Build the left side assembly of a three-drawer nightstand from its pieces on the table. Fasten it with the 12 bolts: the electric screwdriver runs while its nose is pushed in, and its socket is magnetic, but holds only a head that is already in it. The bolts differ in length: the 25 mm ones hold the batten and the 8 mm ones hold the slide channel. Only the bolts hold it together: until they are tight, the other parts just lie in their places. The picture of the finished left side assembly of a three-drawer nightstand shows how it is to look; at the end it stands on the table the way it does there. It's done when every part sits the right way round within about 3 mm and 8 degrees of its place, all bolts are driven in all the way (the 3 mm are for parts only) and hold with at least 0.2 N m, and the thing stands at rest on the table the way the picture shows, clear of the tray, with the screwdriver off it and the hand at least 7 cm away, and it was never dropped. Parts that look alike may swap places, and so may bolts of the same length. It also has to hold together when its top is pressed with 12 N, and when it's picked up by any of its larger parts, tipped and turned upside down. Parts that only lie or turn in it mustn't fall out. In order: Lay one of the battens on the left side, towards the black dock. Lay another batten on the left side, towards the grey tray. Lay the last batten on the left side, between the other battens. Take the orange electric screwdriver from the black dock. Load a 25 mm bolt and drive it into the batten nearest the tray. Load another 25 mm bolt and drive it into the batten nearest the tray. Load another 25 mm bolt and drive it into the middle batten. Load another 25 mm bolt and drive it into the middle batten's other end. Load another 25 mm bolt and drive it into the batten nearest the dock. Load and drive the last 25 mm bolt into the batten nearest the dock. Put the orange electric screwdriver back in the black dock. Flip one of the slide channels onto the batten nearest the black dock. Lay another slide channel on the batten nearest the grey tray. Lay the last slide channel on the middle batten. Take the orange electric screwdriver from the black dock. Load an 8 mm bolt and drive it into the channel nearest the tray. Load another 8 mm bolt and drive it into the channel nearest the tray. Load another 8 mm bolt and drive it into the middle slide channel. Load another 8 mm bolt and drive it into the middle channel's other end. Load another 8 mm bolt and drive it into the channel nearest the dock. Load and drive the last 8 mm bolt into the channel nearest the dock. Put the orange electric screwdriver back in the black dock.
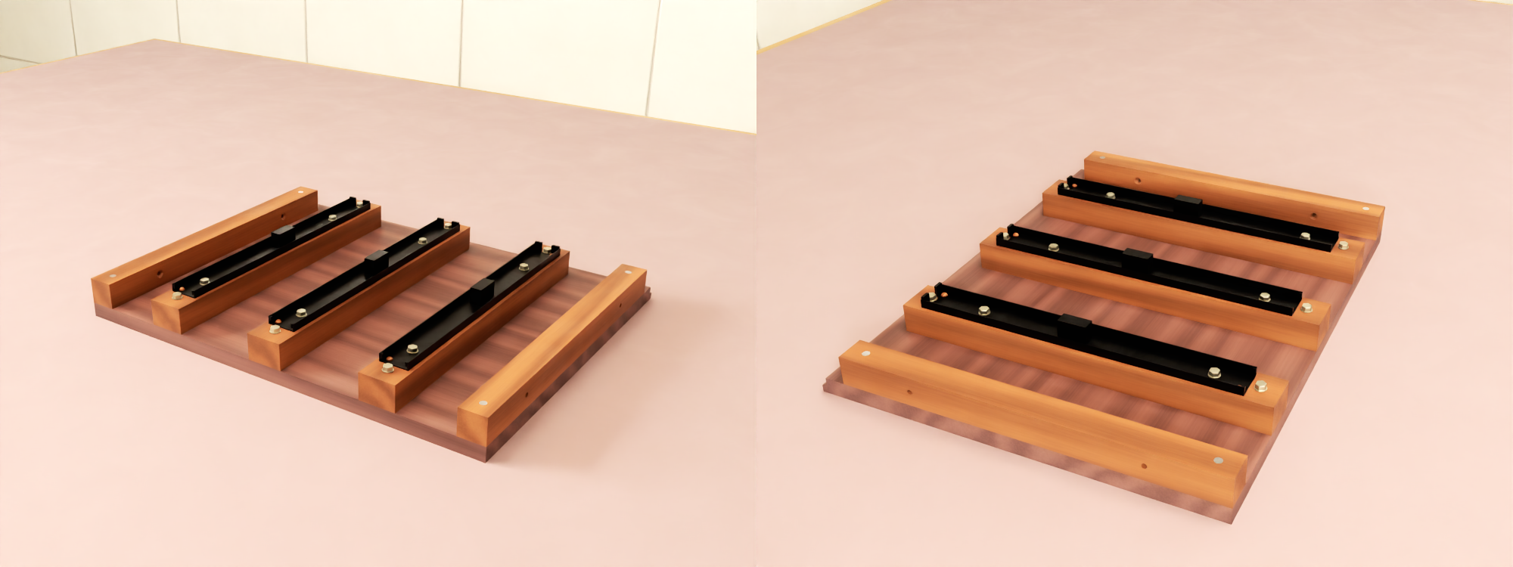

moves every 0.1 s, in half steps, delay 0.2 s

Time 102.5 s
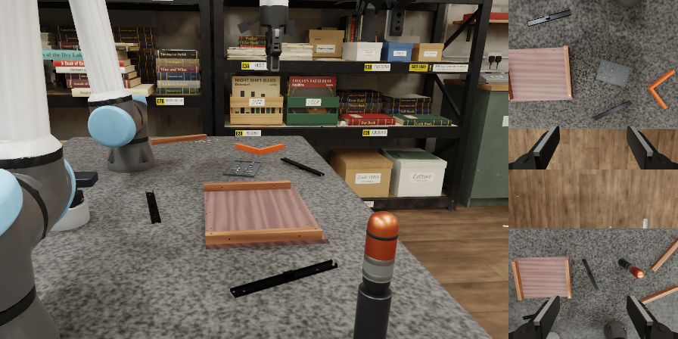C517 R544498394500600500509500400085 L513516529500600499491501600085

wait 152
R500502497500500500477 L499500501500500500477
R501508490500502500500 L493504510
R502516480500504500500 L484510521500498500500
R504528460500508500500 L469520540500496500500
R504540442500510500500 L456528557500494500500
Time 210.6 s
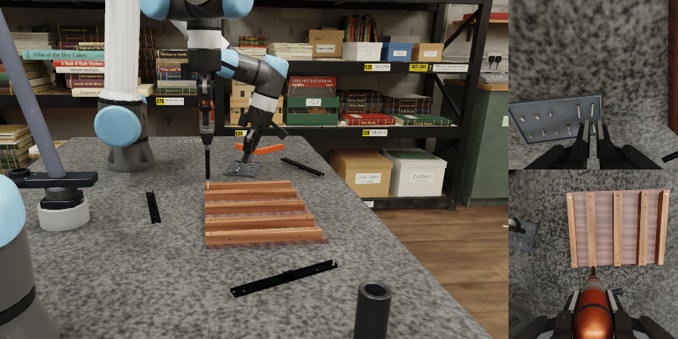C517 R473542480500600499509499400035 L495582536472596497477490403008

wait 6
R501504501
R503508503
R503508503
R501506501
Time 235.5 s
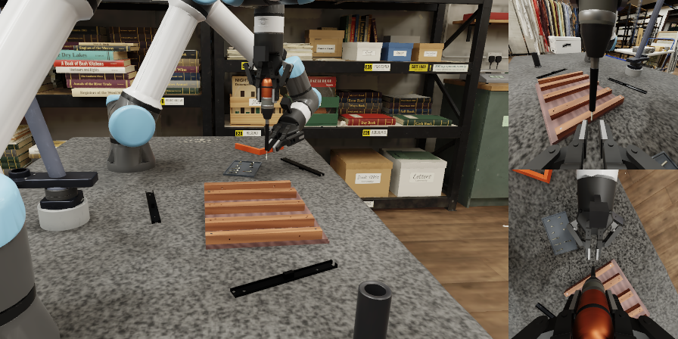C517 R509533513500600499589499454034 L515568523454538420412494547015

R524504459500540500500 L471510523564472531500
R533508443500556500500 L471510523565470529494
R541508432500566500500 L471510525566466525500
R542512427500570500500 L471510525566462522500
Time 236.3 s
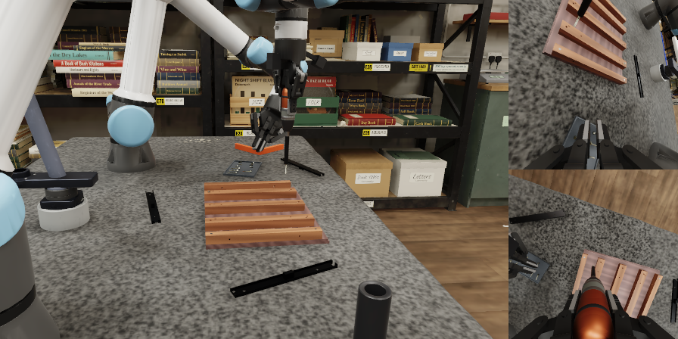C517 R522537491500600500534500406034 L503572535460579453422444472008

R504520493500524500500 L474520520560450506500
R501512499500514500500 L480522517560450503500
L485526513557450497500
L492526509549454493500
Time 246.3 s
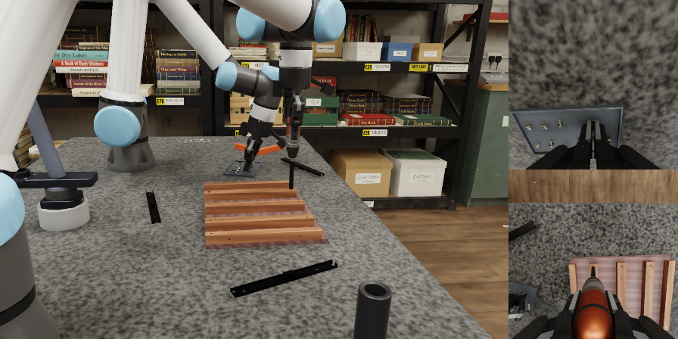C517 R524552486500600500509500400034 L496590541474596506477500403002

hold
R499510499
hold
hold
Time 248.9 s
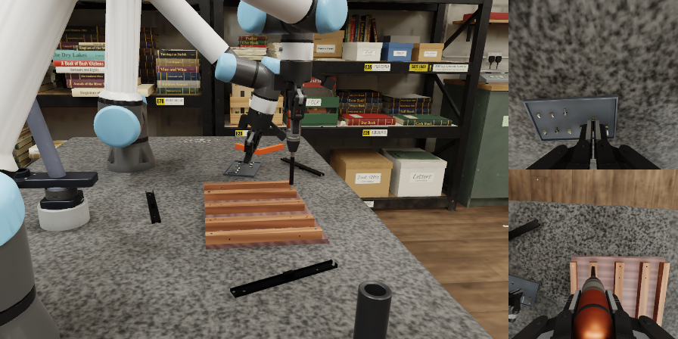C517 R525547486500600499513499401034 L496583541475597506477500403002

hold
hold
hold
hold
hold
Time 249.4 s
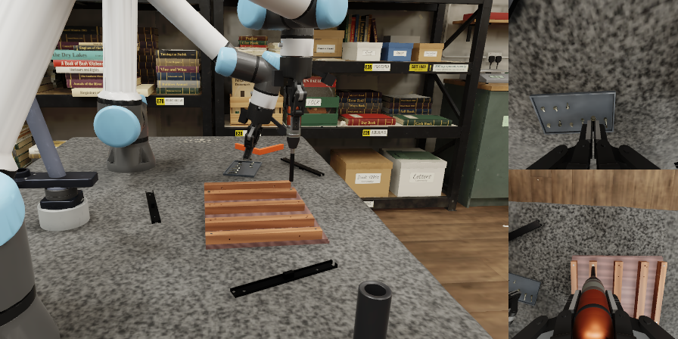C517 R524546486500600499514499401034 L496580541474596506477500403002

hold
R500492500 L501498499497502500500
R499484501 L503496497492508503500
R495470512 L505490494482520505500
R486454525500502500500 L508482491466532507500
R476446541 L514476488455542508500
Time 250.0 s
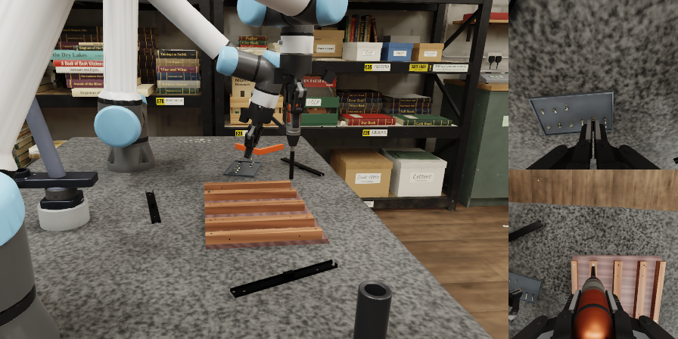C517 R524544486500600499513499401034 L497580541474596504474497403002

R467444557500504500500 L515472487448548507500
R461454567500504500500 L516472485443550503500
R458468573500504500500 L518472484439550499500
R459484568 L519476482437550494500
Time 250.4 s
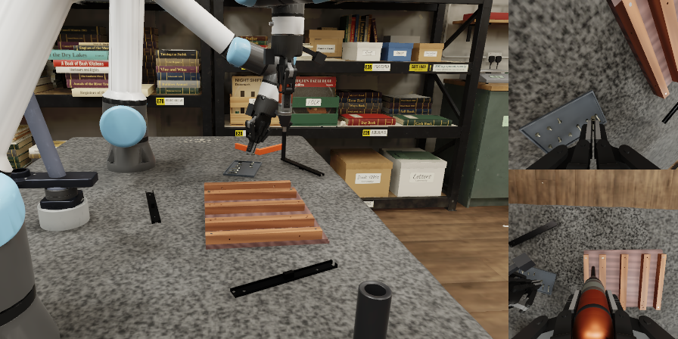C517 R518533497500600499511499401034 L499574538467593482444465425002

R466490555500502500500 L522482482437548492500
R476492541 L524488479437544489500
R486496528 L526492478436542485500
R492496515 L529494477434540480500
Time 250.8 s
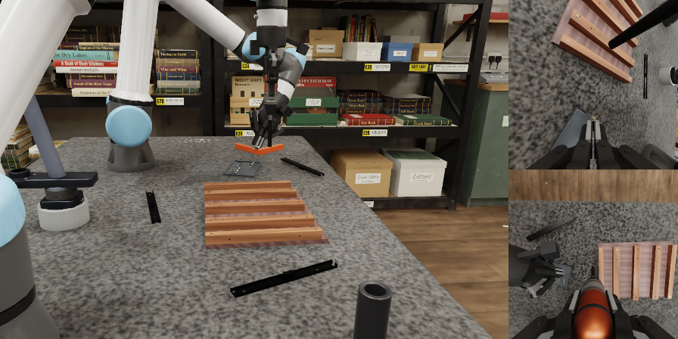C517 R510529510501600499509499400034 L504569534461581456421446471002

L529494477434536478500
R500498500 L527494476434532475500
L529496477434530472500
L526498472435526471500
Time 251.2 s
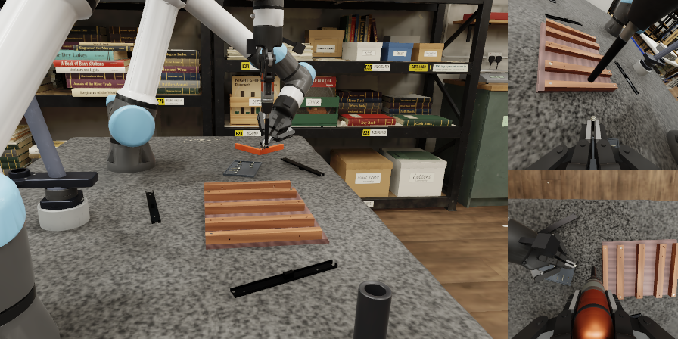C517 R509529513500600499509499400034 L510568530456561434412458520002

L518502465438522470500
L505508459451514477500
L489514455474506487500
L481514461
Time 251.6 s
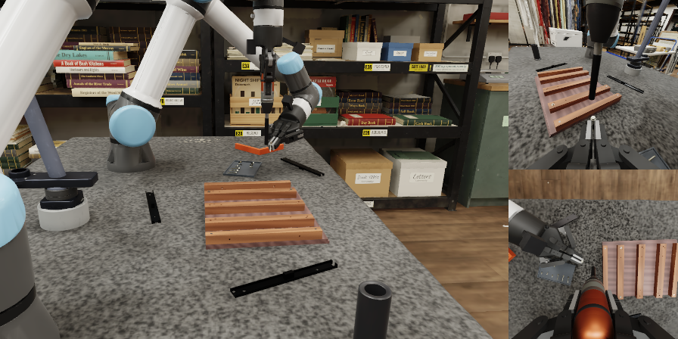C517 R509529513500600499509499400034 L515568523454538420412494548002

L483510471
L489506485500500500500
hold
hold
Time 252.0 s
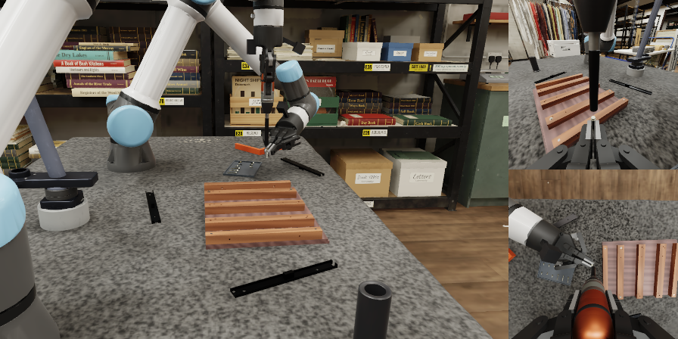C517 R509529513500600499509499400034 L511570516454534418413500549002

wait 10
R500500500
R500504503
R502508504
R500510503
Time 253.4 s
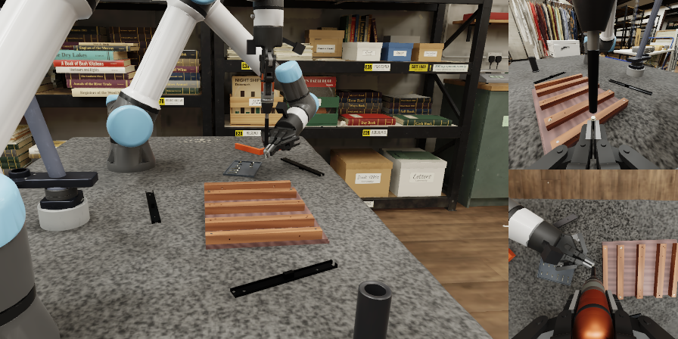C517 R509529513500600499509499400034 L511570515454534418413500549002

R500508500
R500506500
R500506500500498500500
R500504500500484500500
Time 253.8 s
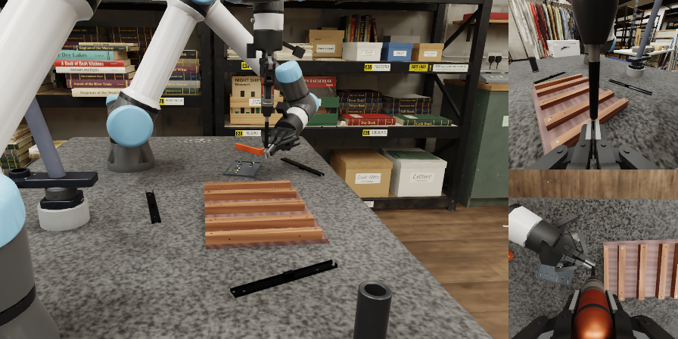C517 R509531513500600499509499400034 L511570515454534418413500549002

R501502499500470500500
R501500499500464500500
R501500499500462500500
R500500500500462500500
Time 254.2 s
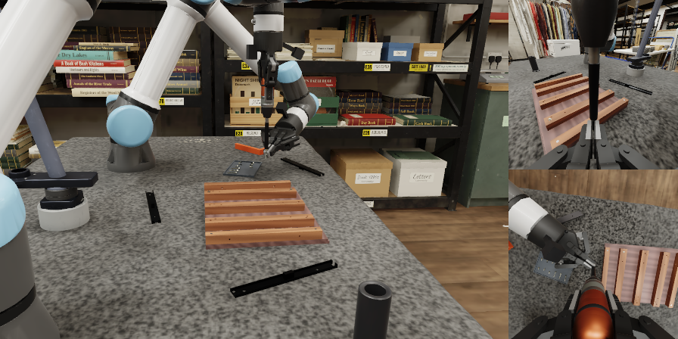C517 R509532513500600499524499403034 L511571515454534418413500549002

R500500500500464500500
R500500500500464500500
R500500500500464500500
R500500500500464500500
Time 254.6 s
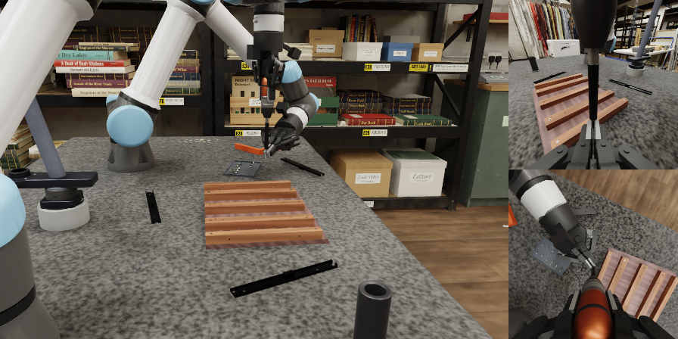C517 R509532513500600499550499413034 L511571515454534418413500549002

R500498500503464500500
R500498500501462501500
R500498500500464500500
R500498500500464500500 L501500499
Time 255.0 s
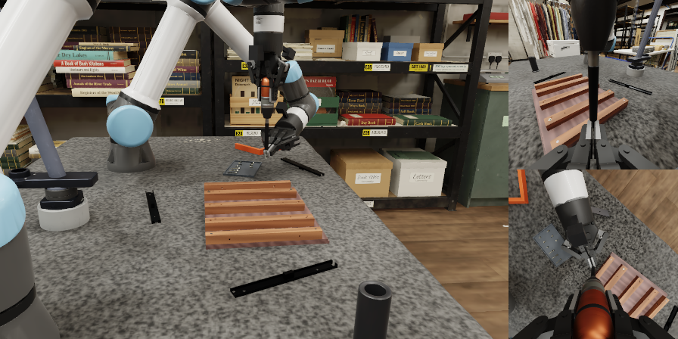C517 R509532513500600499572499431034 L511570515454534418413500549002

R500498500500464500500
R500498500501464501500
R500498500501468501500
R500498500501492501500
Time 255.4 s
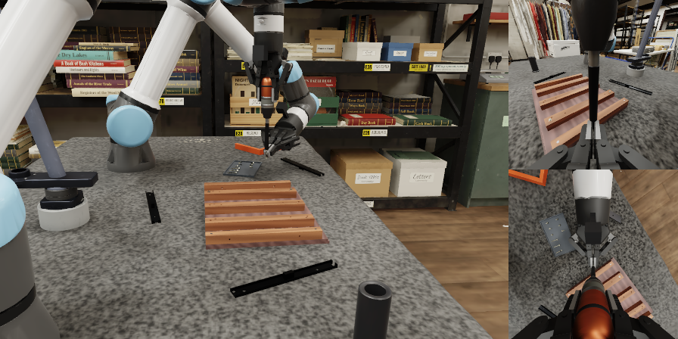C517 R509532513500600499588499453034 L511570515454534418413500549002

R499498501500514500500
R499498501500514500500
R500498500
R500498500501502501500 L500500500
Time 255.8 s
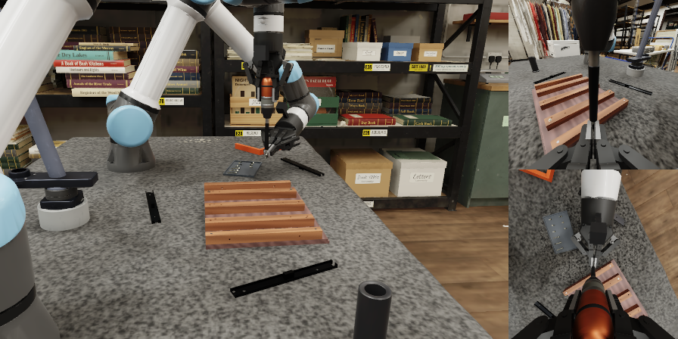C517 R509532513501600499590499456034 L511570515454534418413500549002

hold
hold
R500498500
hold
hold
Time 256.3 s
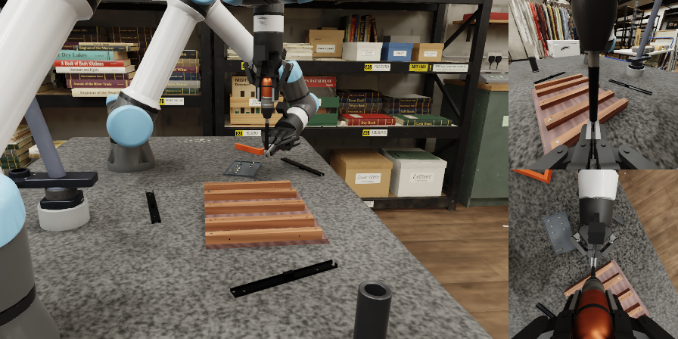C517 R509532513500600499589499455034 L511570515454534418413500549002

R500496500
R500494500
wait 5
R500498500
R500502500
R500502500
L500500500500500500514
L500500500500500500509
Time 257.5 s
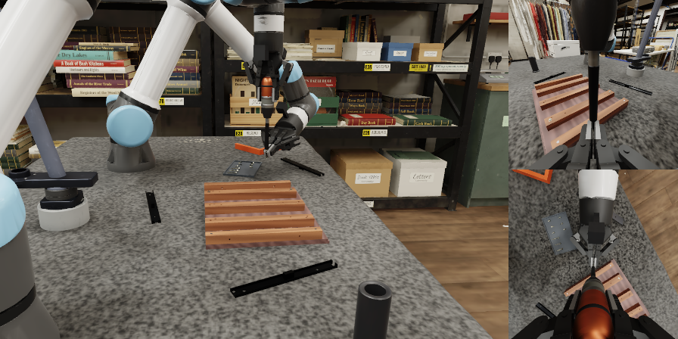C517 R509532513500600499589499455034 L511570515454534418413500549002

R500500500
hold
hold
hold
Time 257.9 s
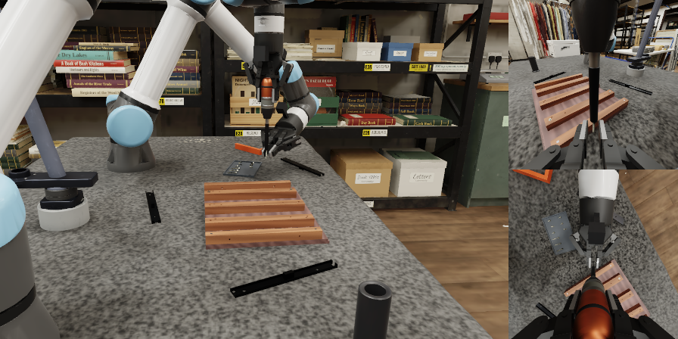C517 R509533513500600499589500455034 L511570515454534418413500549015

hold
hold
hold
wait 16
L502498504
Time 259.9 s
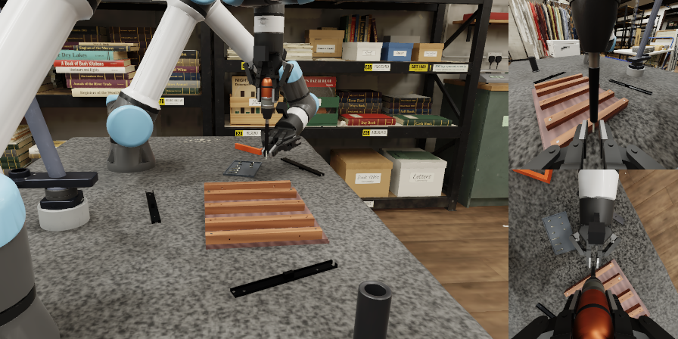C517 R509533513500600499589499455034 L511571515454534418413500549015

L508494512
L514490529506498503500
L518486549513496509500
R497498494500502500500 L505488554528492517500
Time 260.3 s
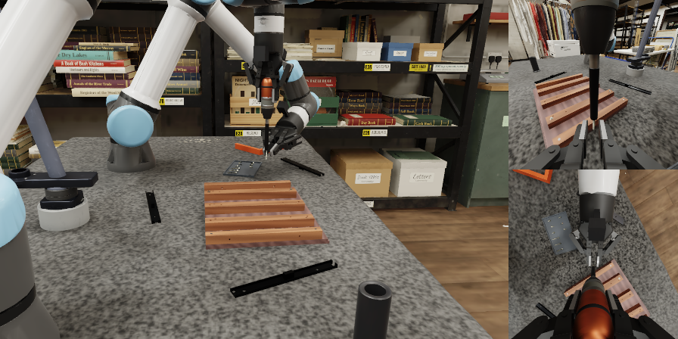C517 R509533513500600499589499455034 L512570517454535418413500549015

R489500485500508500500 L482500543548484525500
R477500466500518500500 L465508536561476531500
R463504445500528500500 L459508533565472532500
R453504427500536500500 L459508533565470529494
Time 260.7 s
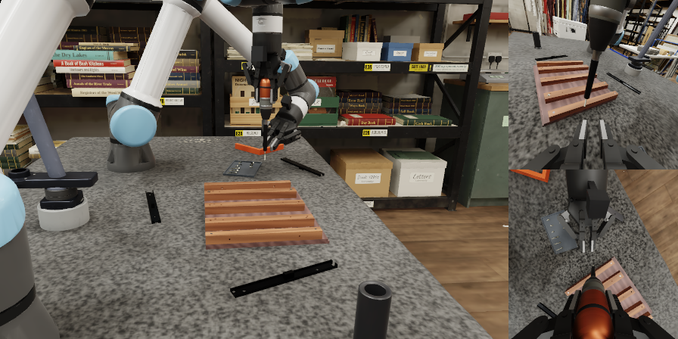C517 R508533510500600499587500451034 L511568528455548425411475538015

R445504418500540500500 L459508533566466525500
R444504413500544500500 L459508533566462522500
R442506412500544500500 L461508534565460521500
R443506411499544501500 L462510533565456518500
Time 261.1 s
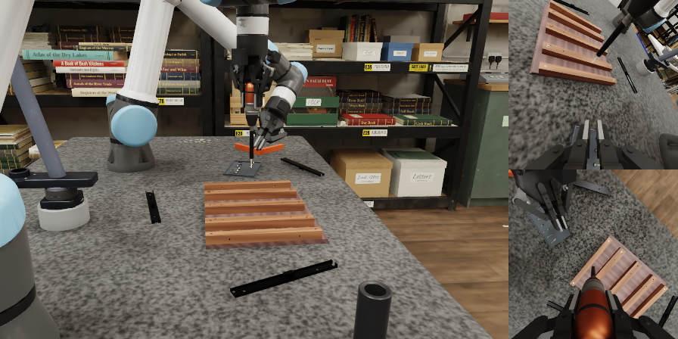C517 R497534494500600500570500429034 L503570535458570442416447496008

R443504411497544500500 L460512532563454514500
R443504411497544500500 L460514532563452508500
R445506415499544501500 L462516533563450506500
R453510424499542501500 L465518530560448503500
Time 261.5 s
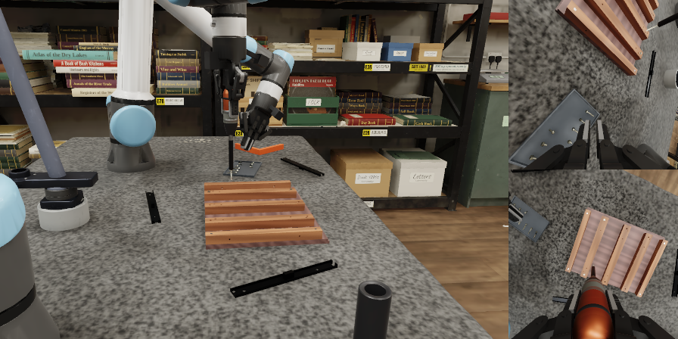C517 R487536477500600500546500411034 L495572541462584461430447452008

R465518444499536501500 L473524524557450497500
R478522464497526500500 L482528516551454495500
R489522485497516500500 L492530509542460495500
R497514497500508500500 L497526503532472494500
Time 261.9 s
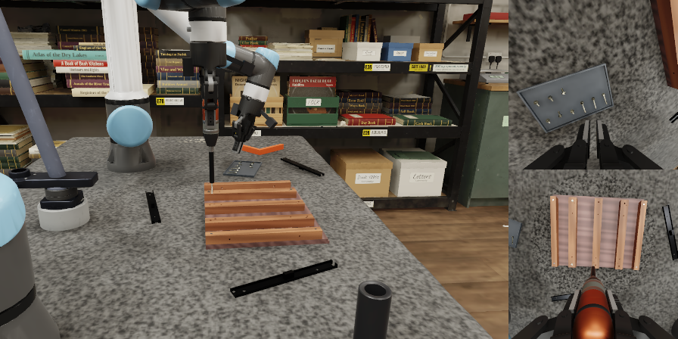C517 R476540460500600500514500401034 L488577548470595490462479410008

L497518500521482495500
R501498501 L500508500510490495500
L500504500
hold
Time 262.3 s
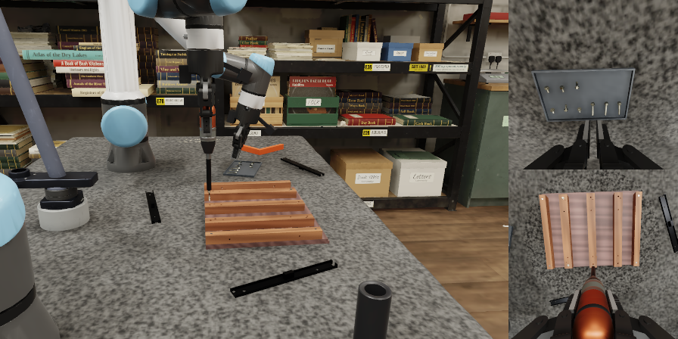C517 R475542459500600499509499400034 L487582549474596504481499402008

hold
hold
hold
hold
hold
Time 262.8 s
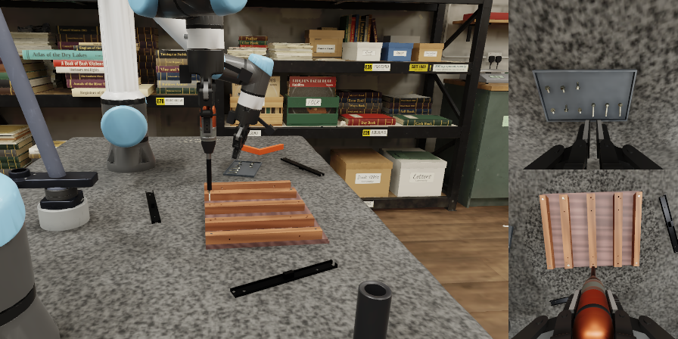C517 R476542459500600499509499400034 L487582549475597504481499402008

hold
hold
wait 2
R500502500
R500506500
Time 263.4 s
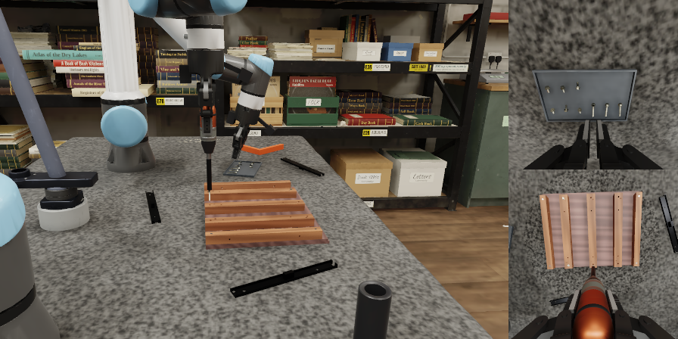C517 R476542459500600499509499400034 L487582549475597504481499402008

R500508500
R500508500
R499506499
R499504499
